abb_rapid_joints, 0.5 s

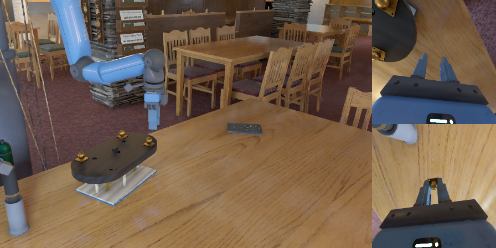R joints 7 34 54 2 -90 68, 623 -272 80, -2 3 -100, 97 26 -1, 20. L joints 19 6 104 0 -109 21, 444 340 118, 1 -1 -100, -64 77 -1, 34. Torso joints 724. Base. Camera 1305 -345 573, -66 65 -38, 69 72 3
T_ROB_R: MoveAbsJ [6.8,34.4,53.9,2.1,-89.8,68.0], vmax, fine, tool0;
T_ROB_R: g_MoveTo 20.0;
T_ROB_L: MoveAbsJ [18.9,5.5,103.8,-0.1,-109.3,21.2], vmax, fine, tool0;
T_ROB_L: g_MoveTo 34.0;
Set_torso [724.4];
Set_base [0.0,0.0,0.0];

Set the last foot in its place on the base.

T_ROB_R: MoveAbsJ [-4.1,38.2,52.3,2.8,-92.1,49.7], vmax, fine, tool0;
T_ROB_R: g_MoveTo 0.0;
Set_base [0.0,-0.2,0.0];
